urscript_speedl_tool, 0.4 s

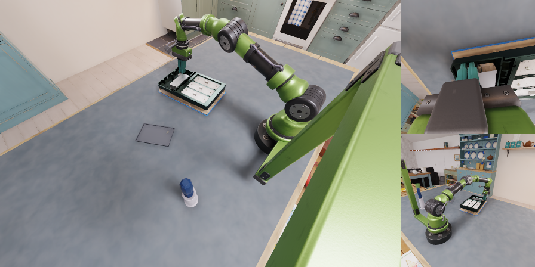R -105 483 744, -9 99 -7, 83 4 -55, 6. Camera 533, 0 84 55, 100 0 0

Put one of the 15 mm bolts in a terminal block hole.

speedl(in_tool([0.002, 0.000, -0.002, 0.00, 0.00, 0.00]), a=5)
rq_move(254)
